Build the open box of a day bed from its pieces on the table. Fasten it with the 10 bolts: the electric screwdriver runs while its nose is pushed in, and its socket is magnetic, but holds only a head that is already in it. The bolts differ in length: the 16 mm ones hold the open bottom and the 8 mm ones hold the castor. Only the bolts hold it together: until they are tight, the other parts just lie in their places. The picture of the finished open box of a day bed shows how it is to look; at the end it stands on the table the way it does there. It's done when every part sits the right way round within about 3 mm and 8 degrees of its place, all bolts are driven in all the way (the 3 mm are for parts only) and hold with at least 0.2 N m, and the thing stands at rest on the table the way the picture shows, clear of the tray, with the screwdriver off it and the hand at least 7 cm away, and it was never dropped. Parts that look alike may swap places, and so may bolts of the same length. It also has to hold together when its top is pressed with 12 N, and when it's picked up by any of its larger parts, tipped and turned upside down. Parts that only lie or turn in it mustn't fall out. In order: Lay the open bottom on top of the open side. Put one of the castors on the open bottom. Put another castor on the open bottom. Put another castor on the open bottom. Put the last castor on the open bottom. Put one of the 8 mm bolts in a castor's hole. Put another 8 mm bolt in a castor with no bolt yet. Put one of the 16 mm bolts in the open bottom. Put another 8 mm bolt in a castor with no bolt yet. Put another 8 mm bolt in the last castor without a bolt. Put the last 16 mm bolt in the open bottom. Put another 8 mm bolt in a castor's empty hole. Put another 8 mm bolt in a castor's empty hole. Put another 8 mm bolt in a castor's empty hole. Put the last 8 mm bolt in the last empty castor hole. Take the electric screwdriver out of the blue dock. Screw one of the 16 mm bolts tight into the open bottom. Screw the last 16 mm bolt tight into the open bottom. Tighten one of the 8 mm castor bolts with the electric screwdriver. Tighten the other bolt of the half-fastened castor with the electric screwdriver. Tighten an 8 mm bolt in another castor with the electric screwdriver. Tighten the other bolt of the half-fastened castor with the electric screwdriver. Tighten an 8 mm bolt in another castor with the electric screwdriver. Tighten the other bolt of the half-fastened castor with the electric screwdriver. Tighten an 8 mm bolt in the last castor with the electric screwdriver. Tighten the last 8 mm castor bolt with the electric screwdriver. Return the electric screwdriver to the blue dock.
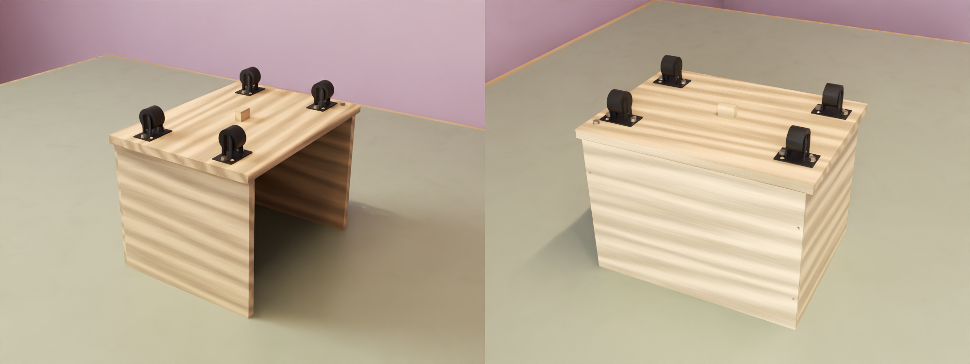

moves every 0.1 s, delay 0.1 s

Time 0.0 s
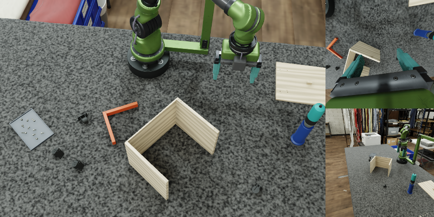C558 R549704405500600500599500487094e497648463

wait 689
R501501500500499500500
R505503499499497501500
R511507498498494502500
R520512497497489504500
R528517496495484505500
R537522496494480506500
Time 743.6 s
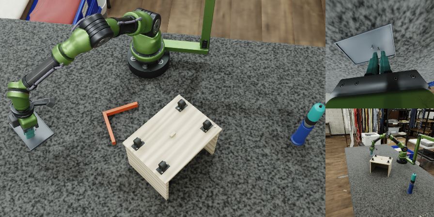C558 R380771394483598487560500420010e452676425

R500506500
R500506500
R500506500
R500505500
hold
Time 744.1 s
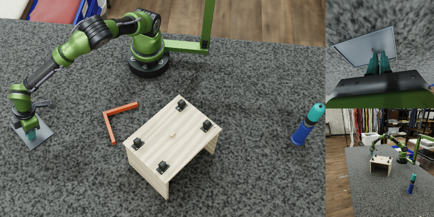C558 R380774395483598487560500420010e451677424

R500501499
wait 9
R500501500500500500490
hold
hold
hold
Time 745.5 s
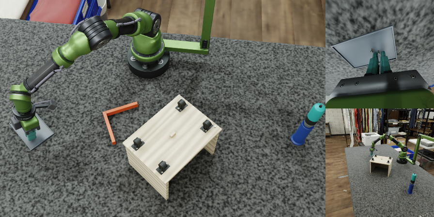C558 R380775394483598487560500420006e451677424

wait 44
R500499500
R501496500
R504490497500497500500
R510485492500494499500
R519481487500488498500
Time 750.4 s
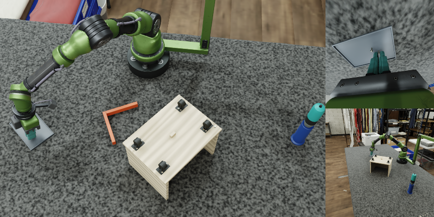C558 R381773394483598487561500421006e452676425

R528477482501483497500
R536476479501479496500
R541477476501475495500
R545477476501473495500
R547475477501473495500
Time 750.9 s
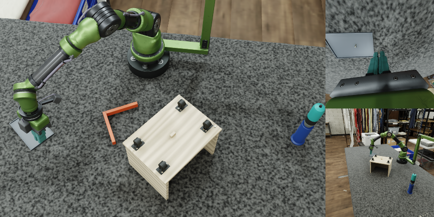C558 R397761384494599484584497446006e459668429

R548474479500473496500
R548474482500473496500
R549475485500472496500
R548475486499472497500
R549474488499471497500
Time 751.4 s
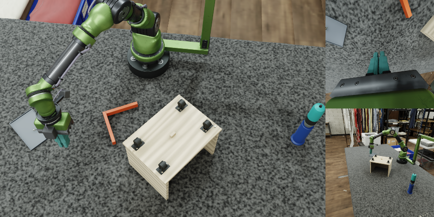C558 R422747374509599486599490494006e466661434

R550474490499471497500e514492508
R550475492498471497500
R549475493498470497500
R549474496498470498500
R550474498498470498500
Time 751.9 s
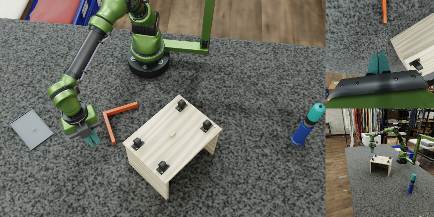C558 R449733368520598491587487547006e473656440

R549476500498469498500
R548479501498469498500
R547485504497470498500
R546489506497470499500
R545495509497469499500
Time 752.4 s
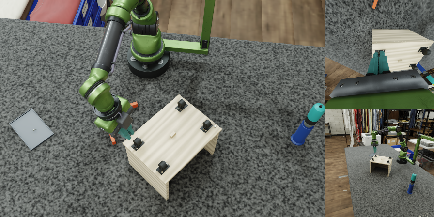C558 R475722369526597500547488587006e478654444

R543498511497469499500
R541502514497470499500
R540505516497470499500
R538506517496469499500
R536505518496469500500
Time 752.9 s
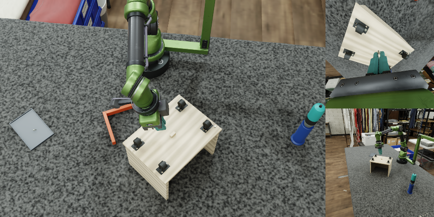C558 R498721375524597509492493599006e482652447

R534506519497470500500
R532508519497471500500
R527510518497474500500
R522511516497479500500
R514513512498486500500
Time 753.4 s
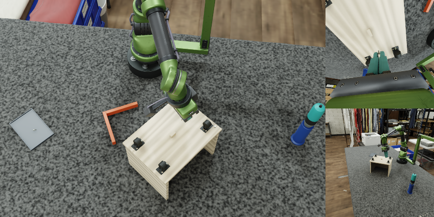C558 R516725385518597514441499581006e486650450

R508515507499492500500
R503514503500496500500
R501511501
R500507500
R500504499
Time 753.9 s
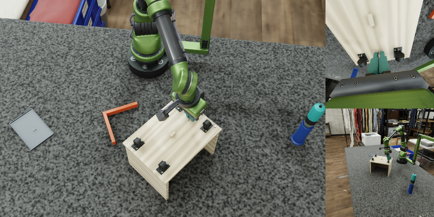C558 R520732389515598515429500571006e487651450

hold
hold
hold
hold
hold
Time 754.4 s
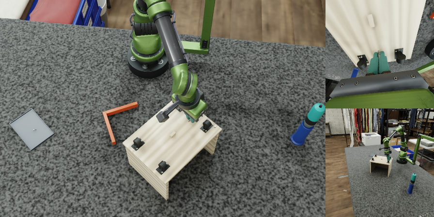C558 R520733388516598515429501571006e487651449

hold
hold
hold
hold
hold
